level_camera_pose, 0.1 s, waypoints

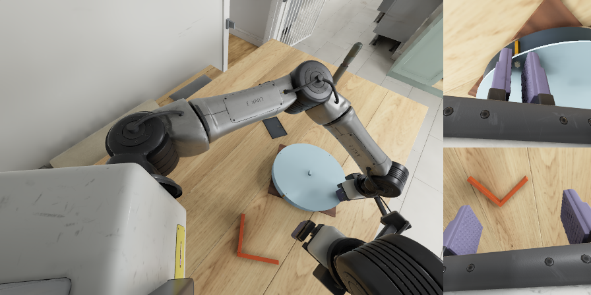R 199 392 -12, 12 98 12, 70 0 -71, 94. L 431 601 151, 0 100 0, -99 0 -10, 16. Base. Camera 665, 0 87 50, 100 0 0
R550598247512598512570500429094 L608650288500600500401500490016 B500500500

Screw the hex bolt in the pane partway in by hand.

L608650288500600500404500471015 B500500499
